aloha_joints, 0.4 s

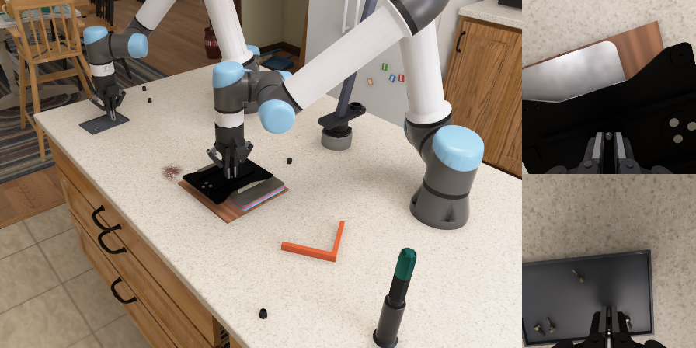R joints -39 16 123 139 90 51, 508 -614 38, 0 0 -100, -100 0 0, 2. L joints 35 20 109 129 90 108, 434 -9 76, 0 -1 -100, 96 -29 0, 11. Camera 1036 817 761, -54 -62 -57, -76 65 1
[0.614, 0.352, 1.897, 2.253, 1.564, 1.889, 0.13, -0.688, 0.271, 2.152, 2.423, 1.568, 0.885, 0.02]

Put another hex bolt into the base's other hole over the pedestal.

[0.616, 0.334, 1.883, 2.222, 1.564, 1.891, 0.14, -0.637, 0.180, 2.115, 2.228, 1.482, 0.895, 0.00]
